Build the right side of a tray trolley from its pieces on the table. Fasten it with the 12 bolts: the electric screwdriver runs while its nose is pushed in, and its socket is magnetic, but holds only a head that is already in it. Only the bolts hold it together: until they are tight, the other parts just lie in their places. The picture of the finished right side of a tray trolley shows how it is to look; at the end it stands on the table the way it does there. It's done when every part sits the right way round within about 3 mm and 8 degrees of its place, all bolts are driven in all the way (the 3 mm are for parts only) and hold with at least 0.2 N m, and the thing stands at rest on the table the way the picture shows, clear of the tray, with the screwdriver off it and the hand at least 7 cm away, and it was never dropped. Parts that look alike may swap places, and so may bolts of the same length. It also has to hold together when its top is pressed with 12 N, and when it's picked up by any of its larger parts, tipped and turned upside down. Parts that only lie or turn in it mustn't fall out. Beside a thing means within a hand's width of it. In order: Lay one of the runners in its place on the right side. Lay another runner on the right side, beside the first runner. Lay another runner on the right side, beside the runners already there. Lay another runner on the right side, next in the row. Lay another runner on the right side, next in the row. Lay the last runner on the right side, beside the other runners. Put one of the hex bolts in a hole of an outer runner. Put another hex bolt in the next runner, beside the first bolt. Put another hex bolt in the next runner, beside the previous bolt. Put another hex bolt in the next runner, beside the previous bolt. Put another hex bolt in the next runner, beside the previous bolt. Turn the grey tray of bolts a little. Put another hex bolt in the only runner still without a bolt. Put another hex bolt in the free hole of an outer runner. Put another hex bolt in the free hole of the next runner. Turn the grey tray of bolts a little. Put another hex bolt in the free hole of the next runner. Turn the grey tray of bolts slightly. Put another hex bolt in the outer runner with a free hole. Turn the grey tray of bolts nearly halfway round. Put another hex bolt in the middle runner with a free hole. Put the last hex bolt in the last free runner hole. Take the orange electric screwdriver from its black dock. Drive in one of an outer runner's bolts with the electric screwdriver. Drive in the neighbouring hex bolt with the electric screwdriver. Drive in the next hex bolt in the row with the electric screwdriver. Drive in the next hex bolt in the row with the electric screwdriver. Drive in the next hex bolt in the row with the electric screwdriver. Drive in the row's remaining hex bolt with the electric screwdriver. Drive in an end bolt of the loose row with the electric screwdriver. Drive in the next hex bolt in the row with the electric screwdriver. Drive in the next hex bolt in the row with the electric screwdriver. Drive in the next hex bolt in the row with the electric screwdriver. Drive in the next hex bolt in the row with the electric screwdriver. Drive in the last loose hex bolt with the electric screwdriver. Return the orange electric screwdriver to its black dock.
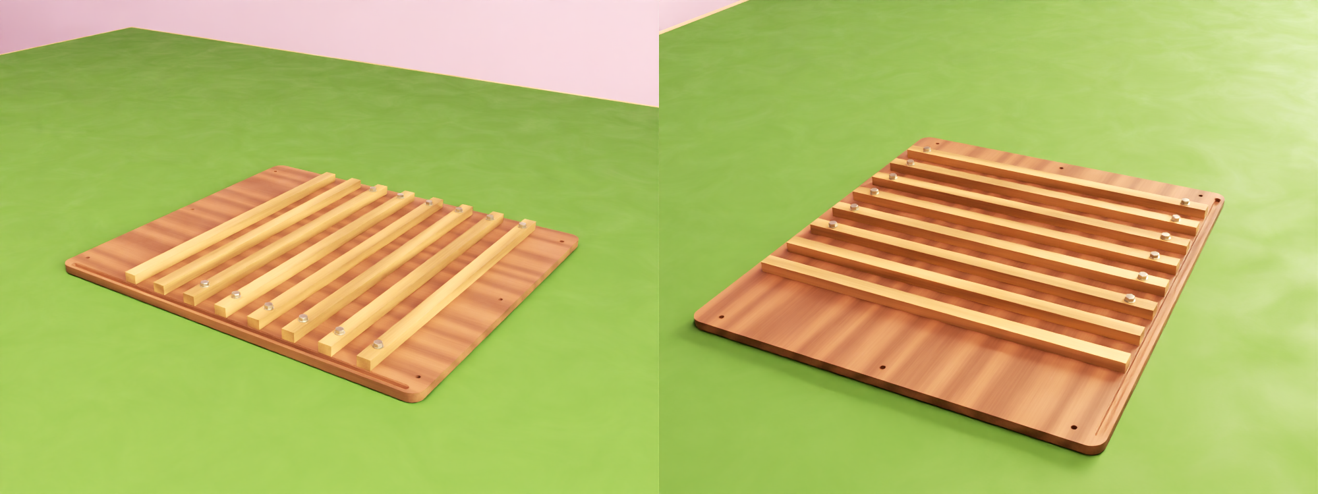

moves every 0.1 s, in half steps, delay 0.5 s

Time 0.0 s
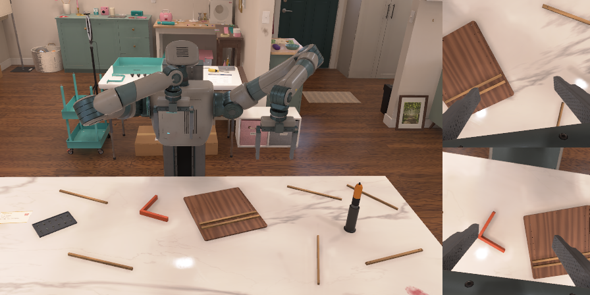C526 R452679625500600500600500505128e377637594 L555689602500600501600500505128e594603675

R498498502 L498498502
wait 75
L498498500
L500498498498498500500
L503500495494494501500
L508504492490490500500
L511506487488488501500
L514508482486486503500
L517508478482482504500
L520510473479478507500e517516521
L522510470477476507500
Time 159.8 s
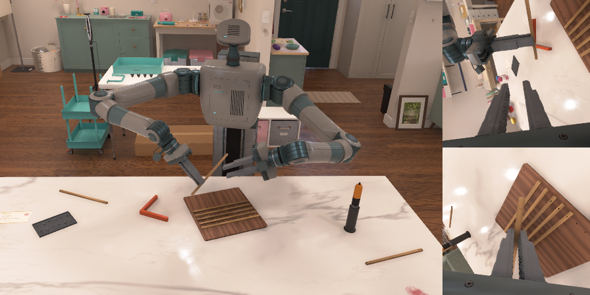C526 R482712584559579486443553563009e373650645 L505680558411542519541591491024e625674602

R521566555513528538500
R518558543508522527500e582518455
R511546528505512515500 Le497498495
R504534516504506507500
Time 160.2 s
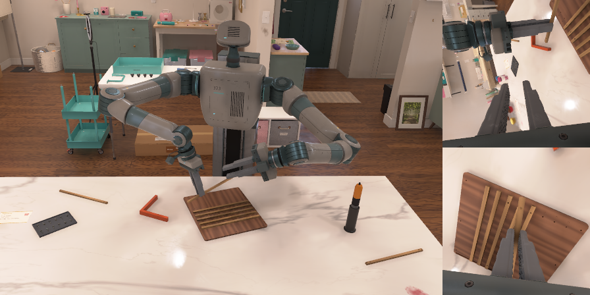C526 R482731593525597494450518584009e388642631 L505681558411542519541591492024e625675602

R499520506
R498514502
R498508502
hold
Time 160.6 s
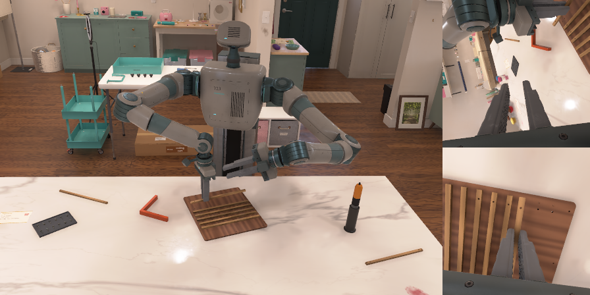C526 R486743603501600499463502593009e406643620 L505681558411542519541591491024e625675602

hold
hold
hold
hold
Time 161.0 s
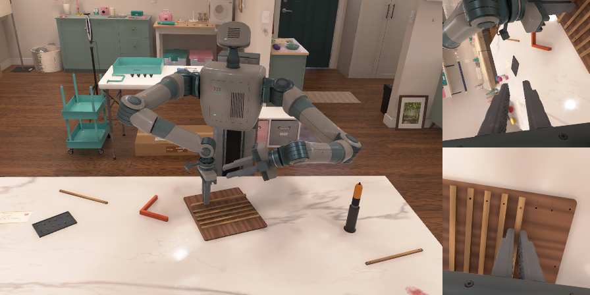C526 R486747603499600500464500593009e410645618 L505681558411542519541591491024e625674601

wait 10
R500500500
R498504500
R498508500498502498500
R498510502
R498510502
R498512502
R498510500
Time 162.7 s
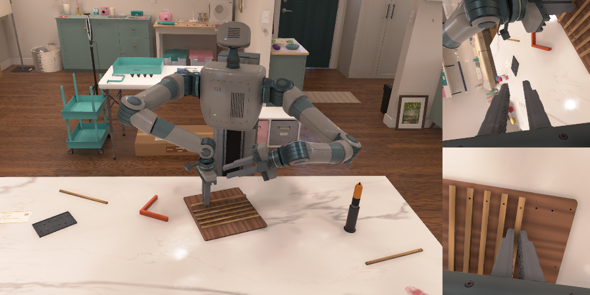C526 R486747603499600500464500593009e410646618 L505681558411542519541591491024e625675602

R498508500
R498504500
hold
hold
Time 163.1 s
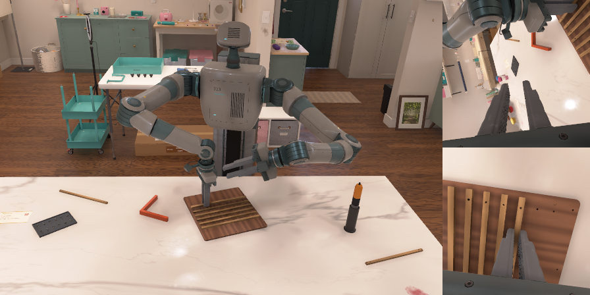C526 R486749603500600499465501594009e410647618 L505681558411542519541591491024e625675602

hold
L498498502
hold
hold
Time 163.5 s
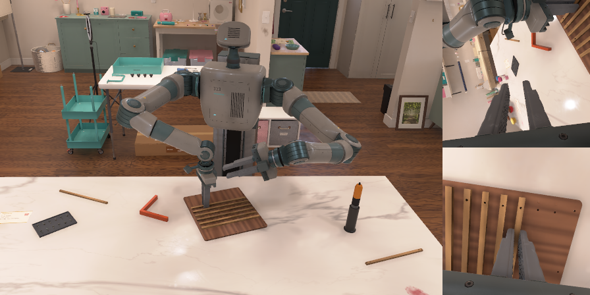C526 R486751603500600500465501593009e409649618 L505681558411542519541591491024e625675602

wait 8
R498502500500500500515
R498502500500500500509
hold
hold
hold
hold
hold
R500494502
R500490502
